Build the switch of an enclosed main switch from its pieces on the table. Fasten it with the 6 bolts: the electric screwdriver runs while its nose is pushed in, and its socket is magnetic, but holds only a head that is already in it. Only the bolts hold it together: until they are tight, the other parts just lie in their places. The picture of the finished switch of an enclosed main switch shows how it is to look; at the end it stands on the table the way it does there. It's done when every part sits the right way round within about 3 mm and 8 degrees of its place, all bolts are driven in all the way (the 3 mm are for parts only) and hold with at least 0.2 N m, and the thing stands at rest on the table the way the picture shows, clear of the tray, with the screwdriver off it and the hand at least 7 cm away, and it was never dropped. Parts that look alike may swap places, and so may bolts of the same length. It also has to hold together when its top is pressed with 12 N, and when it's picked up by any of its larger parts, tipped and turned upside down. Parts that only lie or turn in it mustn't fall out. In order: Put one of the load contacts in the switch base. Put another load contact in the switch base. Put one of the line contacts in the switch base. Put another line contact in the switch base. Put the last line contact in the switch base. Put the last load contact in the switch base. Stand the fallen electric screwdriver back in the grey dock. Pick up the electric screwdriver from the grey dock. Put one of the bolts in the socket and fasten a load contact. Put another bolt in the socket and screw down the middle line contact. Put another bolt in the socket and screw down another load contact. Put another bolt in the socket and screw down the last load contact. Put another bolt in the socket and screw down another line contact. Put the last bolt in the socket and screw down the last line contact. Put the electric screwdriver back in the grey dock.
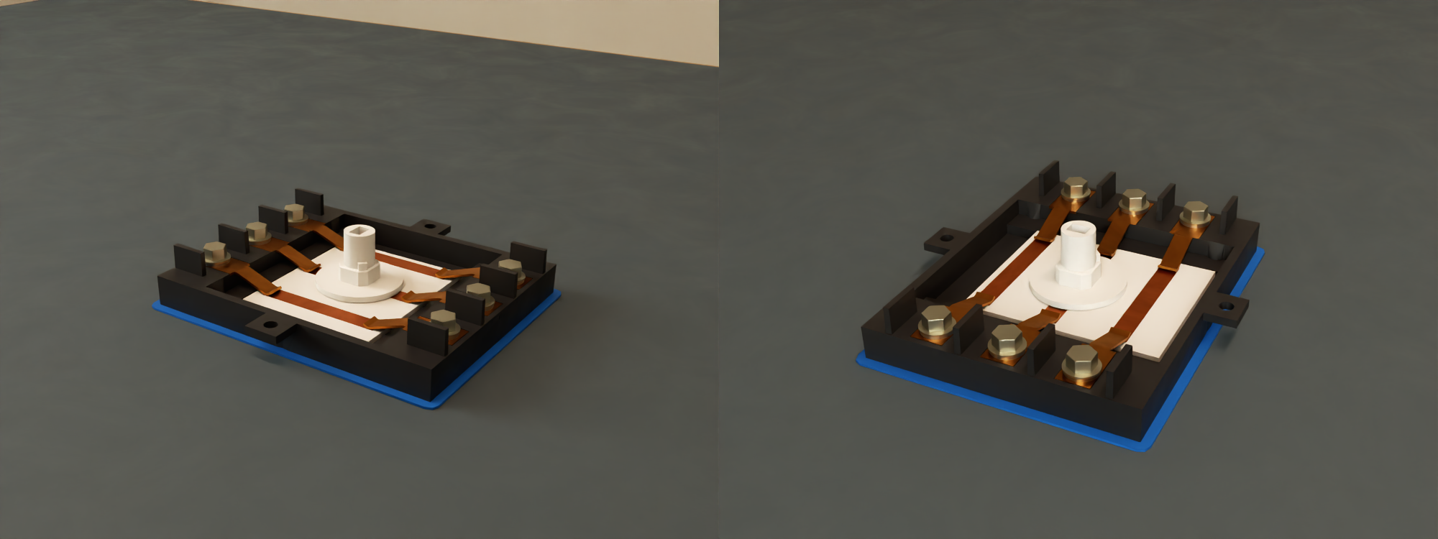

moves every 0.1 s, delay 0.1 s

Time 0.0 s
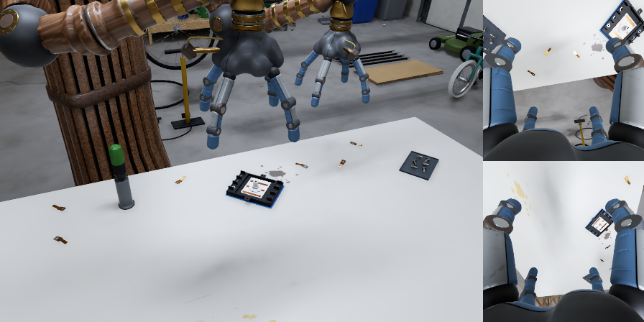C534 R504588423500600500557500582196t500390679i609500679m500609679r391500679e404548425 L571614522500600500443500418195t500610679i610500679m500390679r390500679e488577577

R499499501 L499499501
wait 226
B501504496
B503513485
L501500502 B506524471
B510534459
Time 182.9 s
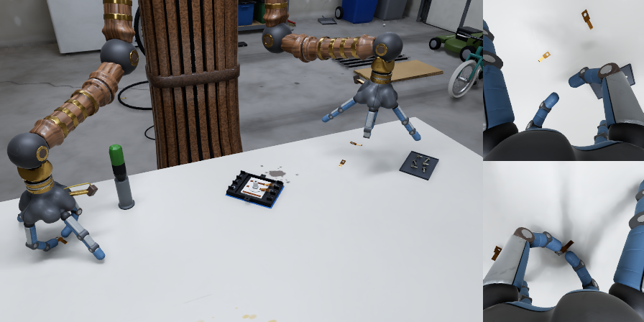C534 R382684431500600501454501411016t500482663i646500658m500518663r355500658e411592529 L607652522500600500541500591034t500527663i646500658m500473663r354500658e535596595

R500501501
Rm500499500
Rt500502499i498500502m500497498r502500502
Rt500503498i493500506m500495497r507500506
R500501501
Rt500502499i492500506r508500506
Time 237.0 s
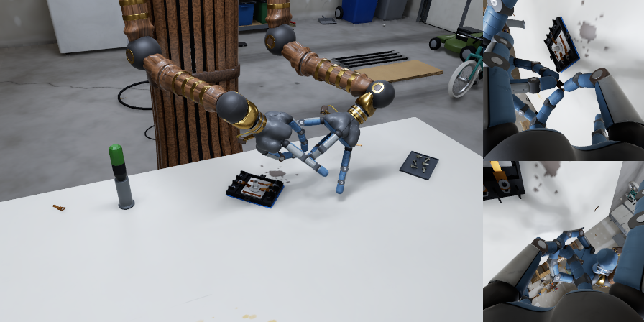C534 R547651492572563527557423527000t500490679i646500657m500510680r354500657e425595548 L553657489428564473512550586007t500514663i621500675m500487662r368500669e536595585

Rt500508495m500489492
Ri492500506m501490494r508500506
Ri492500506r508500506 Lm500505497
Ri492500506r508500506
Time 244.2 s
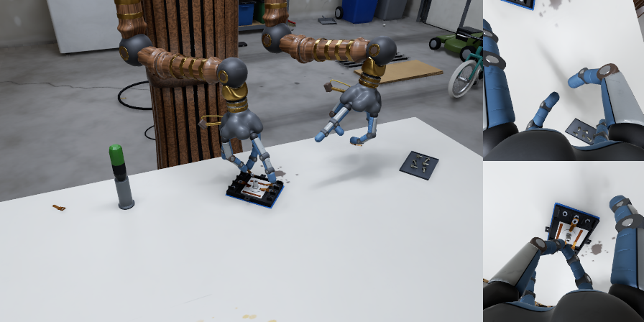C534 R502661484507598482578506562000t500491678i616500677m500507677r384500677e415596562 L588651513484599493433494574031t500526663i644500660m500475663r356500659e533596598

R458508495486496524500 L513501512506482489500
R458509493486496524500 L509501508504488492500
R460511493488496523500m500492495 L504500504502494496500
R463512494489497522500
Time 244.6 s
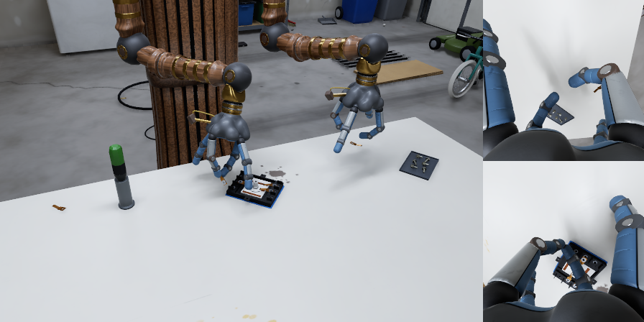C534 R482665480475589462565544562000t500491678i616500677m500507677r384500677e413596564 L595652518500600500416500555033t500526663i644500660m500474663r356500659e533596600

R471514495491498518500
R481516498494498512500
R490516500497499506500
R496515500 L499499501
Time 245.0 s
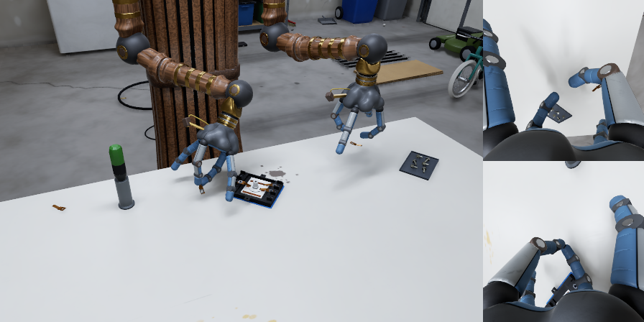C534 R471671478458577452550564558000t500491678i616500677m500507677r384500677e413596564 L595652518500600500416500555033t500526663i644500660m500474663r356500659e533596600

R499512500
R499510501
R499507501
R500505501t500506497m500493496
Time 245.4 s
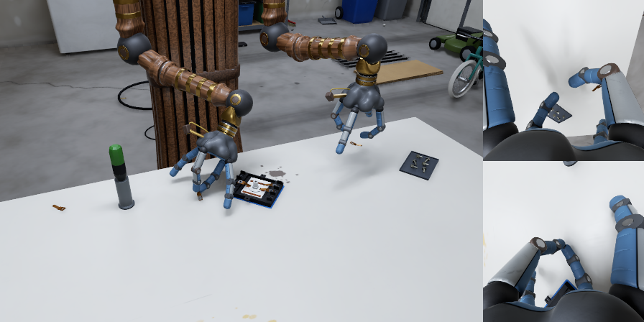C534 R470676478457576452550565558000t500491678i616500677m500507677r384500677e414596563 L595652518500600500416500555033t500526663i644500660m500474663r356500659e533596600

R501503501t500502499m500497499
R501501501t500499500m500501500
R501499502t500499500m500501500
R502498503t500501500m500499500
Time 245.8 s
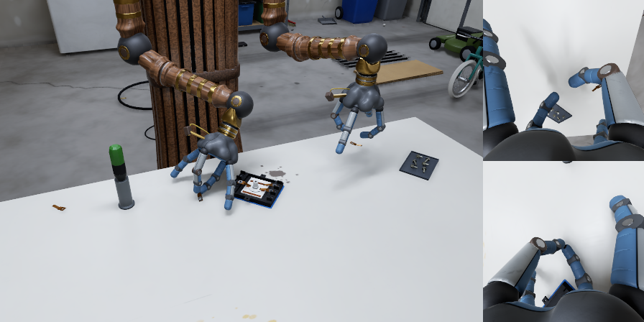C534 R471677479457576452550565558000t500490678i616500677m501508678r384500677e414596563 L595652518500600500416500555033t500526663i644500660m500474663r356500659e533596600

R502497504t500500499m500500499
R503497505t500499499m500500499
R504498506t500492499i507500497m500508499r493500497
R505498507t500484500i517500491m499517500r482500490
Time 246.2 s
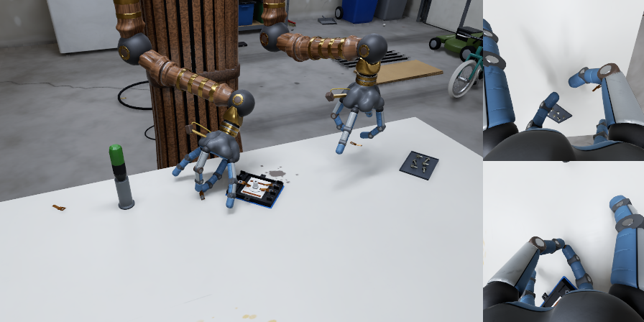C534 R473676480457576452550565558000t500489677i616500677m501509677r384500677e414596563 L595652518500600500416500555033t500526663i644500660m500474663r356500659e533596600

R506497508t500487501i517500491m499515501r480500488
R507497509i516500490m500510502r481500488
R507494509t500499501i515500489m500504502r487500490
R506489508i512500490r490500492
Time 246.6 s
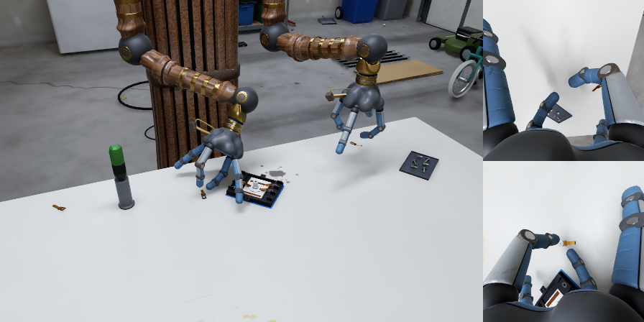C534 R476675484457576452550565558029t500475678i635500667m500524678r362500664e415596562 L595652518500600500416500555033t500526663i644500660m500474663r356500659e533596600

R507485509503500498500i509500493r494500495
R508482510506500495500t500499500
R509484511510500490500
R509490513515500487500m500501500
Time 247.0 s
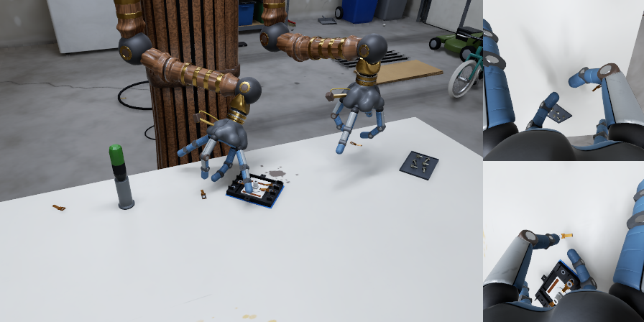C534 R480668488462582457553558562030t500475679i646500658m500525679r354500658e413596564 L595652518500600500416500555033t500526663i644500660m500474663r356500659e533596600

R510498514518500485500t500499500
R511505514519501484500
R511513514519500484500m500501500
R510519513518500484500
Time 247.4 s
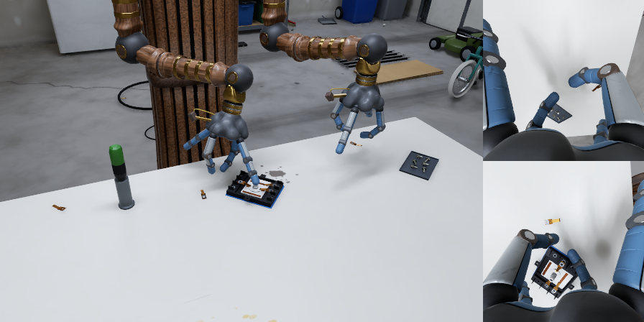C534 R486669495483597481563526573032t500474679i646500658m500526679r354500658e411596566 L595652518500600500416500555033t500526663i644500660m500474663r356500659e533596600

R508519510514501487500
R505515507509500491500
R502509504505500495500
hold
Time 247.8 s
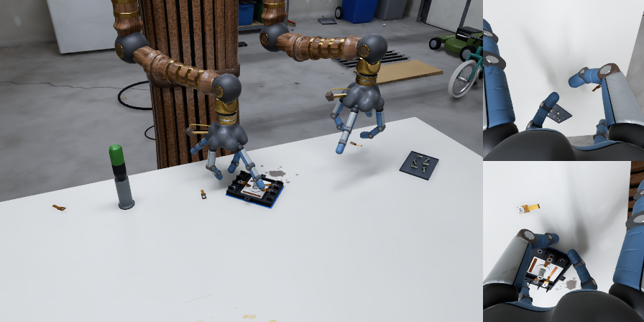C534 R490677500498600499565502576033t500474679i646500658m500526679r354500658e411596566 L595652518500600500416500555033t500526663i644500660m500474663r356500659e533596600

hold
hold
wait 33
Rt500499500m500501500
Rt500488505m500512504
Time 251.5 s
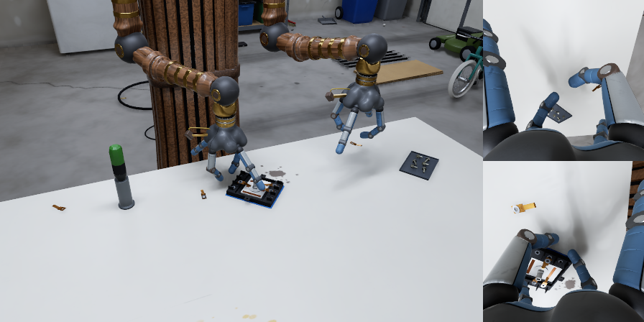C534 R490677500499600500566501575033t500474679i646500658m500526679r354500658e411596566 L595652518500600500416500555033t500526663i644500660m500474663r356500659e533596600

Rt500461509m500539508
Rt500440506m500566504
Rt500434496m500568497
Rt500453492m500551492
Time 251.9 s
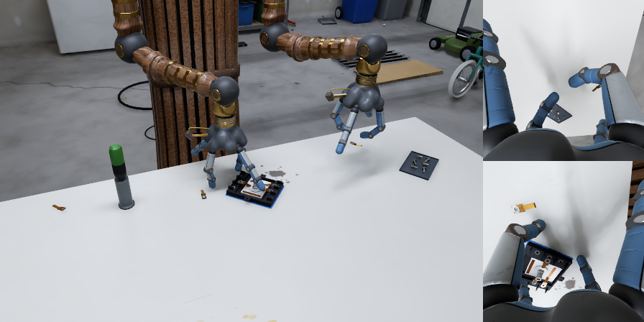C534 R490677500499600500566501575148t500416686i646500658m500583686r354500658e411596566 L595652518500600500416500555033t500526663i644500660m500474663r356500659e533596600

Rt500472493
hold
Rm500503499
Rt500499499
